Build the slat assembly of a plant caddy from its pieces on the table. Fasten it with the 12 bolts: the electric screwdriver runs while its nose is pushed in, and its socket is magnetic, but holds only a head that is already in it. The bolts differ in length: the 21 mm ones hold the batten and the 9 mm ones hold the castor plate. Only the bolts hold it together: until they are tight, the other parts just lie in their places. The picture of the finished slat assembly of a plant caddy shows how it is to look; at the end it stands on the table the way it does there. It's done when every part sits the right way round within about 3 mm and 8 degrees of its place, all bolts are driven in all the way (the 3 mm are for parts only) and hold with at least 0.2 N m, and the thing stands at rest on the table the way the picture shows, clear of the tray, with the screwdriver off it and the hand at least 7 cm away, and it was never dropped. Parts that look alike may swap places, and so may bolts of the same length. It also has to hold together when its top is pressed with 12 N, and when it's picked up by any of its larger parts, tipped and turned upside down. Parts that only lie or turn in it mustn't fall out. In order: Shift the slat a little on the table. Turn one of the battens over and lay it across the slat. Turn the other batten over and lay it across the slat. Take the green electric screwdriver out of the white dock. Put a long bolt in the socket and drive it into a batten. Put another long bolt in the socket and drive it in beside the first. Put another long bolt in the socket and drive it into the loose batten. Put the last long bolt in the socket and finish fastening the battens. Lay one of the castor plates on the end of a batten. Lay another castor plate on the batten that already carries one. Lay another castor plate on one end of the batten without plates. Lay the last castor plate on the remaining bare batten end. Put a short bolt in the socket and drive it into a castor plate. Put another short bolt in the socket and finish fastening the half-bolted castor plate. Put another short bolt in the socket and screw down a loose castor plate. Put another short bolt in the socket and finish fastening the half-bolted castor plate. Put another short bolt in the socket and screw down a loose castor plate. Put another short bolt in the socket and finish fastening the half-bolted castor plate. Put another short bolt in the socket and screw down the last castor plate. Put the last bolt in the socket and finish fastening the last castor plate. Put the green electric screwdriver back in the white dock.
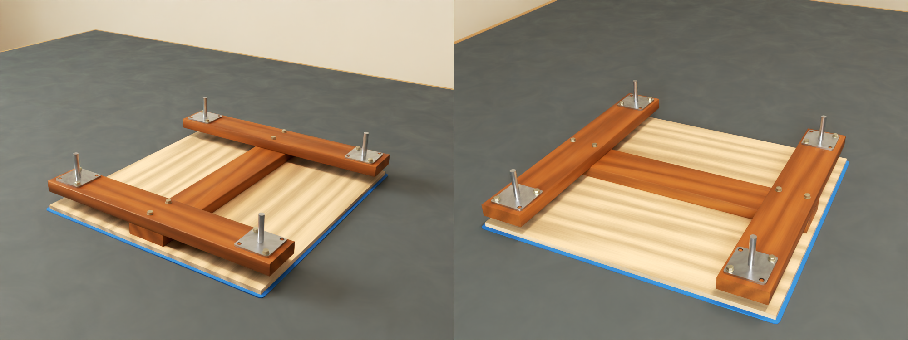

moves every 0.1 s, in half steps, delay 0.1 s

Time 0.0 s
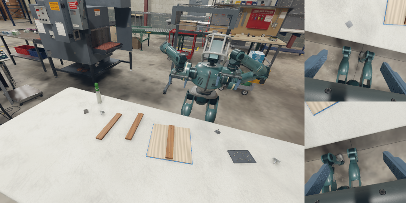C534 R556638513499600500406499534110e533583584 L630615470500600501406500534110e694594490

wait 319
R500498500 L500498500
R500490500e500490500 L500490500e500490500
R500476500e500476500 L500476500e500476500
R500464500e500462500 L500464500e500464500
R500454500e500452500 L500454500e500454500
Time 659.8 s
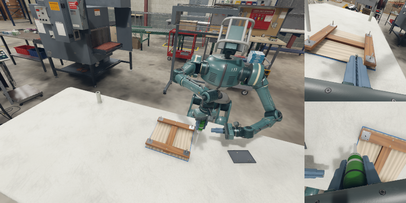C534 R580645407499600498401498484031e548597476 L608678431407523527528499596002e724661454

R565458556
R567466558
R569478560e500482504
R567488558
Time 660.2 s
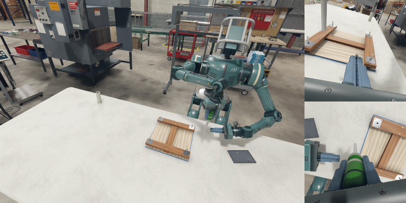C534 R594637420499600498401498484031e546593477 L607678431407523527528499596002e724661454

R564496552
R551500538
R534504527
R519512516
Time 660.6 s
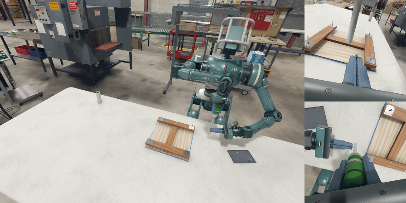C534 R606637430499600499401499484031e548592476 L607677431407523527528499596002e724661454

R508516505
R502510500
hold
hold
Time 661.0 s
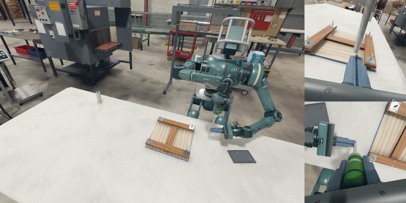C534 R608639431499600499401499484031e548594476 L607678431407523527528499596002e724661454

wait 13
R500502504
R499506508
R499508506
R500508502
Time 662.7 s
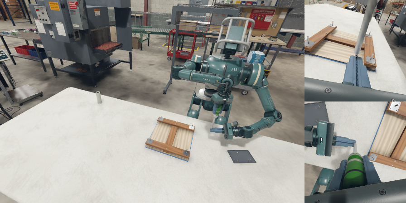C534 R608640432499600499401499484031e547594476 L607678431407523527528499596002e724661454

R500506502
hold
hold
hold
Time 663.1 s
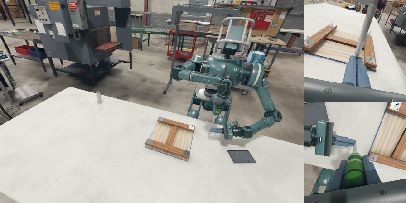C534 R608641432499600499401499484031e547595476 L607678431407524527528499596002e724661454

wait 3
R500500500
hold
R500500500500504500500
R500500500500520500500
R500500500500538500500
R500500500500546500500e502490500
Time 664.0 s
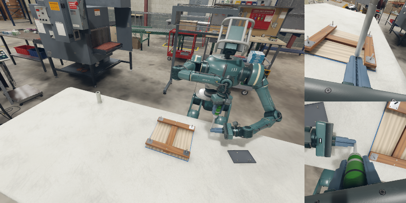C534 R608641432499600499400499494031e547595476 L607678431407524527528499596002e724661454

R500500500500546500500
R502500500500546500500
R502502500500546502500
R502500500500546500500
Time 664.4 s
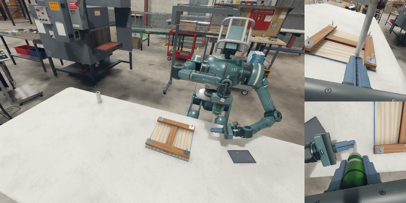C534 R608641432498600499406498534031e548593476 L607678431407524527528499596002e724661454

R500500500500546500500
R500500500500546500500
R500500500500546500500e500490502
R500502500500546500500
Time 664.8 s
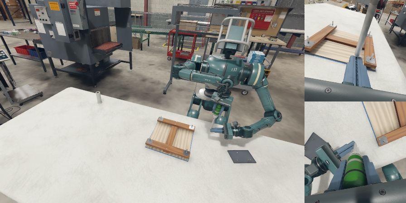C534 R608641432498600500421498561031e548592476 L607678431407524527528499596002e724661454

R500502500500542500500
R500500500500526500500
R500500500
hold
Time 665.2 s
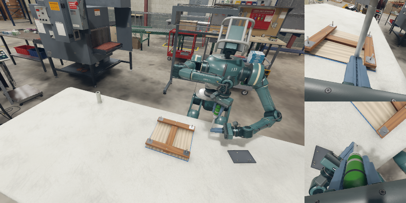C534 R608642432498600500439499579031e548591476 L607678431407523527528499596001e724661454

hold
hold
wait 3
L500500500500500500514
L500500500500500500508
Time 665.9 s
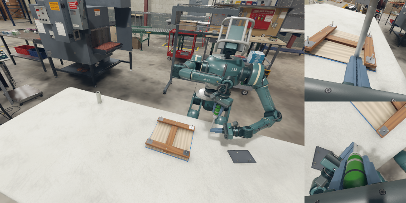C534 R608642432498600500439499579031e548592476 L607678431407524527528499596001e724661454

hold
hold
R498498498500498500500 L502500500
R489490493500492500500 L516496495
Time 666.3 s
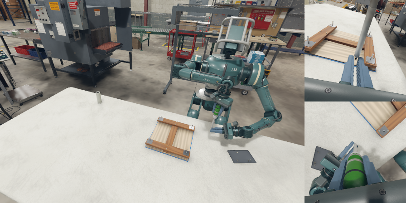C534 R608642432498600500439499579031e548592476 L607678431407523527528499596007e724661454

R475486486500484500500 L535492489502498498500
R454494472500470500500 L541494485511492489500
R431506458500454500500 L539500485524488476500
R418514451500446500500 L532504483535484467500
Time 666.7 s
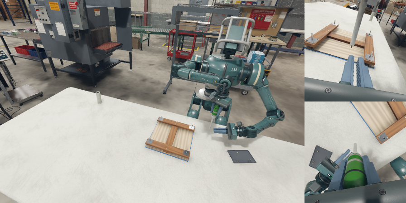C534 R601641427498600500425499566031e545593478 L615676429407528525523491597007e731656454

R416516451500444500500 L528504482539480461500
R416516451500444500500e487510507 L527506484540478459500
R418514451498444500500 L527508486539478461500
R418514453498444502500 L527508484539474463500
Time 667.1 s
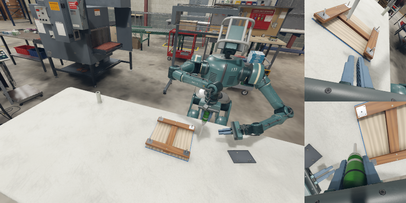C534 R582644416499600500404499529031e541596480 L621678425415547522501459591007e735645448

R418516453500446502500 L528510482535470461500
R429520458500450500500 L528510482533466463500
R443530465498458500500 L529510484533464463500
R466540477498474502500 L529510484531464463500e498468478
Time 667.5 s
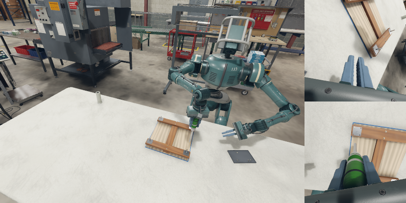C534 R563650405499600499401499487031e543600478 L628680421428567518462440570007e736638444

R489548491 L529510484531464463500
R500540498 L530512482529460464500
R502526500e500506500 L530514482523456466500
R500518500 L529514484519454465500e493484487
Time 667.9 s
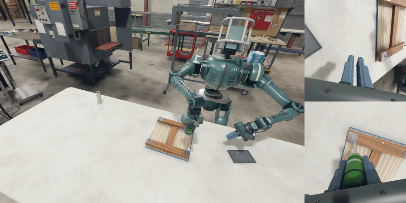C534 R561659404499600499401498483031e543604478 L634683418442580515432442545007e734632440

R502516500e500506500 L529514484519454465500
R500512500 L529516484519454467500e485496485
R500498500e500494500 L528512482517452467500
L531518487513450467500e483498487
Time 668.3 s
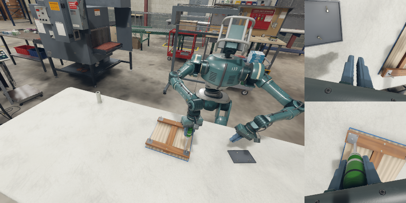C534 R561662404499600499401498483031e543606478 L641686415460591510409459509007e731630437

Re500494500 L530514482507448468500
L531518485505448470500e485504491
Re500492500 L530512480502448472500
L531520487502446472500e481506488
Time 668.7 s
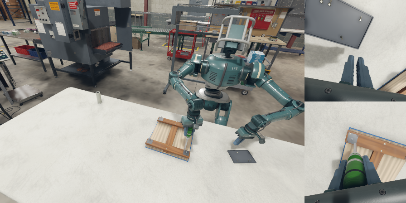C534 R561662404499600499401498483031e543606478 L648690411481598503406482470007e728629435

Re500494500 L527516484500450474500
L523520490502462478500e481510492
L513518493499476486500
L508524499
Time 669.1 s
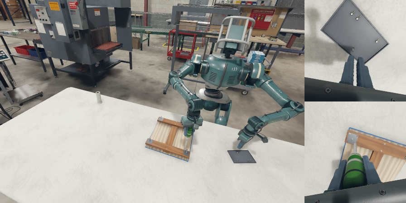C534 R561662404499600499401498483031e543606478 L653694408498600500420499440007e724631433

L502520498500498498500
L502516500
hold
hold
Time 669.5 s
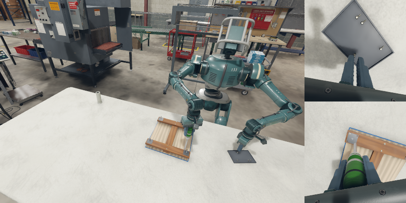C534 R562662404499600498401498483031e543606478 L654697408500600500421500438007e723632434

hold
hold
hold
hold
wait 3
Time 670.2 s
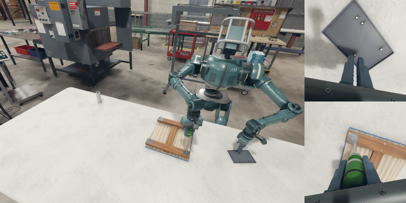C534 R562662404499600499401498483031e543606478 L654697408500600500421500438007e723632434

hold
hold
hold
hold
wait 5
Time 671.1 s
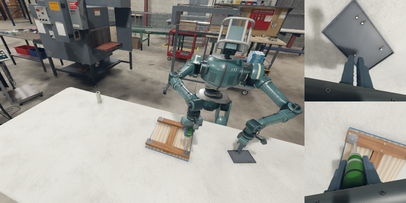C534 R562662404499600499401498483031e543606478 L654697408500600500421500438007e723632434

hold
hold
hold
hold
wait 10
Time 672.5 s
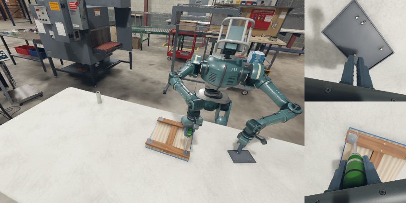C534 R562662404499600499401498483031e543606478 L654697408500600500421500438007e723632434

hold
hold
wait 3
L500504500500498500503
L500516498500496502500
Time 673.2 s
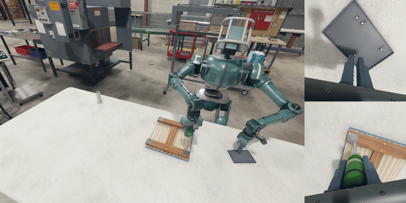C534 R562662404499600499401498483031e543606478 L654697408500600500422500438008e723632434

L502526498500496502500
L502528498500496500500
L502524498
L500518500500498500500
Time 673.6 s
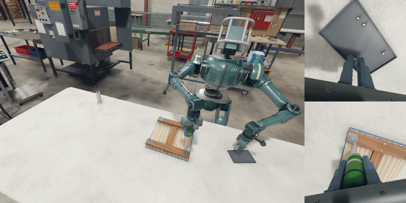C534 R562662404499600499401498483031e543606478 L654703407499600500424500436010e723634434

L500514500
L500512500
L500510500
hold
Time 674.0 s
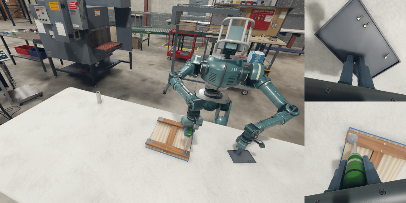C534 R562662404499600499401498483031e543606478 L654706407499600500424500435010e722636435

hold
L500500502500500500490
hold
L500500500
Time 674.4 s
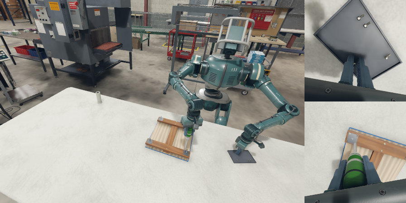C534 R562662404499600499401498483031e543606478 L654706407500600500424500435006e722636435

hold
hold
hold
hold
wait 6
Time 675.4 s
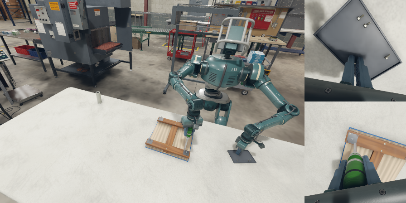C534 R562662404499600499401498483031e543606478 L654706407500600500424500435006e722636435

hold
L500498500
L500490500
L500484496
L501488486
L502494482
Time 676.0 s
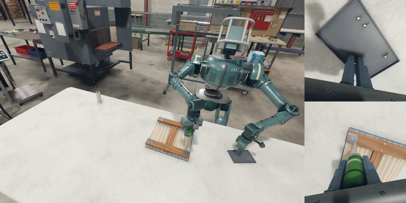C534 R562662404499600498401498483031e543606478 L654704406499600500424500435006e722635434

L501504486
L501510492
L500512498
L500510500
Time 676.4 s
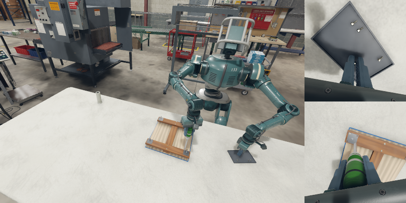C534 R562662404499600499401498483031e543606478 L654705404499600500424500435006e721635434

L500506500
L500502500500500500514
L500500500500500500504
hold
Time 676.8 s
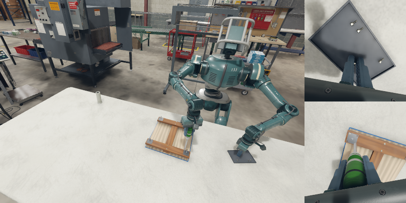C534 R562662404499600499401498483031e543606478 L654706404500600501424500435015e721636434

hold
hold
hold
L500496500
L500486500
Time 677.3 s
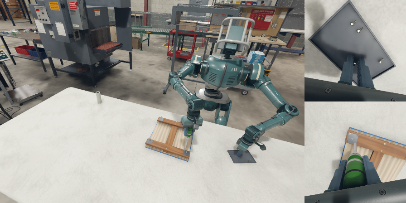C534 R562662404499600499401498483031e543606478 L654706404500600501424500435010e721636434

L500476500500500500503
L500472500500500500503e504482494
L500472502500500500503
L498472502500500500496
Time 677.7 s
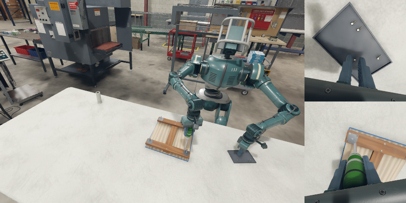C534 R562662404499600499401498483031e543606478 L654700404499600500424500435013e722632433

L498478502
L500488502
hold
L500500500
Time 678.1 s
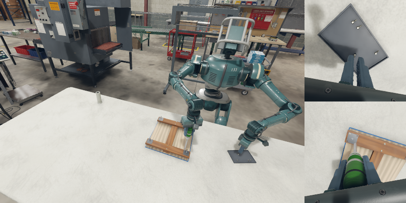C534 R562662404499600499401498483031e543606478 L654697404500600500424500435008e722631433

hold
hold
hold
hold
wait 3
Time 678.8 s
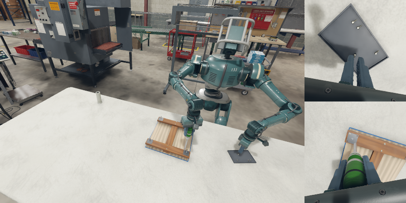C534 R562662404499600499401498483031e543606478 L654697404500600500424500435008e722631433

hold
hold
hold
hold
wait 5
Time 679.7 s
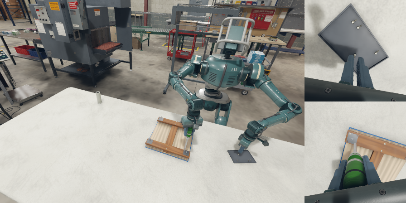C534 R562662404499600499401498483031e543606478 L654697404500600500424500435008e722631433

hold
R500500500 L498504502
R502504500e500496500 L493516507
R502508500 L489526511
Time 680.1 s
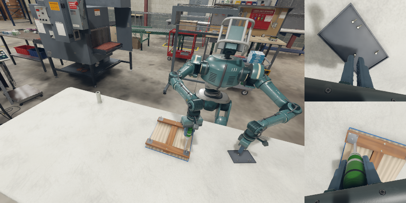C534 R562662404499600499401498483031e543606478 L653699405499600500424500435008e722632433

R502508500 L489528511
R500508500 L493526509
L496520506
L498514502
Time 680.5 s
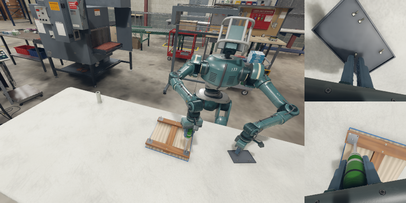C534 R562664404499600499401499483031e544606478 L651704407500600500424500435008e720635434

L500512500
L502512500
hold
hold
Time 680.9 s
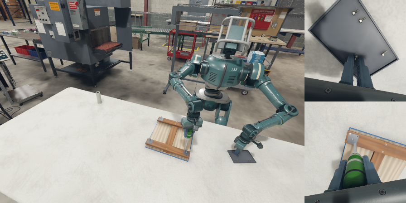C534 R562664404499600499401498483031e544606478 L652706407500600500424500435008e720636434

hold
hold
hold
hold
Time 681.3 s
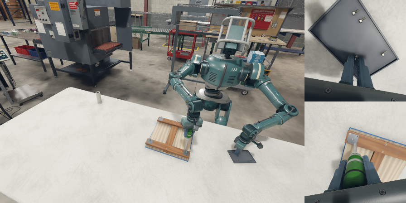C534 R562664404499600499401499483031e544606478 L652706407500600500424500435008e720636434

hold
hold
hold
hold
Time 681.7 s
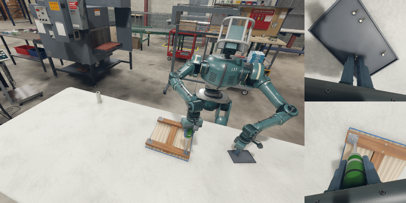C534 R562664404499600499401499483031e544606478 L652706407500600500424500435008e720636434

R500502500 L500502500500500500492
R500506500
R500506500
hold
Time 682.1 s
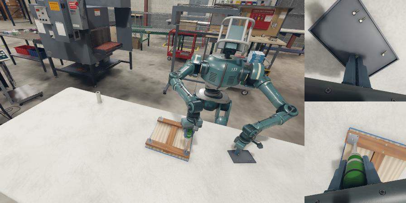C534 R562665404499600498401499483031e544607478 L652706407500600500424500435002e720636434

hold
hold
hold
hold
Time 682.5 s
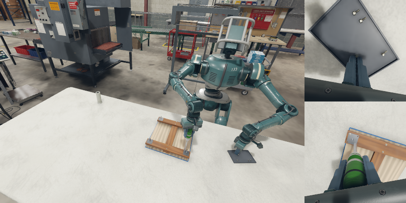C534 R562665404499600498401499483031e544607478 L652706407500600500424500435002e720636434

hold
hold
hold
hold
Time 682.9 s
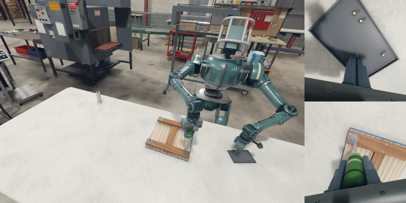C534 R562665404499600498401499483031e544607478 L652706407500600500424500435002e720636434

hold
hold
hold
hold
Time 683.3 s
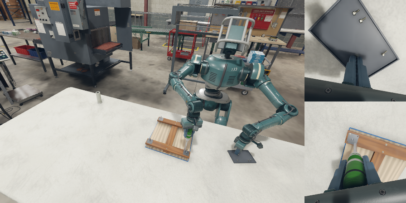C534 R562665404499600498401499483031e544607478 L652706407500600500424500435002e720636434

hold
hold
hold
hold
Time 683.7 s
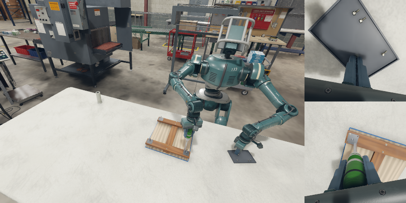C534 R562665404499600498401499483031e544607478 L652706407500600500424500435002e720636434

hold
hold
hold
hold
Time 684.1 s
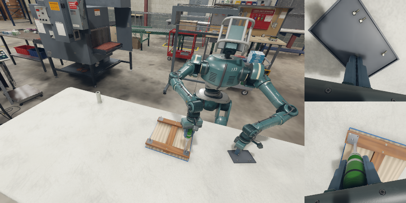C534 R562665404499600498401499483031e544607478 L652706407500600500424500435002e720636434

hold
hold
hold
hold
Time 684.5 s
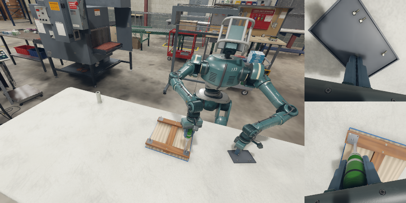C534 R562665404499600498401499483031e544607478 L652706407500600500424500435002e720636434

hold
hold
hold
hold
